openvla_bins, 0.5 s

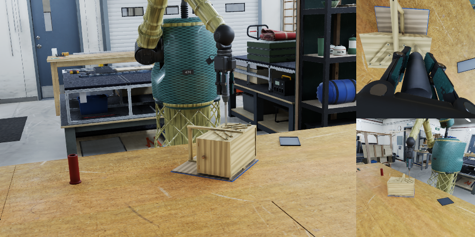R 202 -122 1850, 5 97 23, 70 -20 69, 32. Base. Camera 626, -5 -97 -22

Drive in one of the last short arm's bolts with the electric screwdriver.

141 132 89 128 128 128 52 128 128 128
